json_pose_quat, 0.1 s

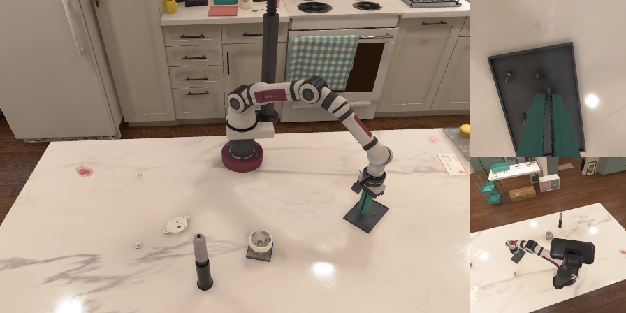R 324 402 28, 0 0 -100, -87 -48 0, 6. Camera 1133 -48 964, -77 1 -64, 3 100 -2
{"arm": {"position": [0.324, 0.402, 0.028], "rotation": [0.001, -0.862, 0.508, 0.001], "gripper": 0.006}}

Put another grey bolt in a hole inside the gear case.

{"arm": {"position": [0.325, 0.403, 0.031], "rotation": [0.001, -0.913, 0.407, 0.001], "gripper": 0.000}}
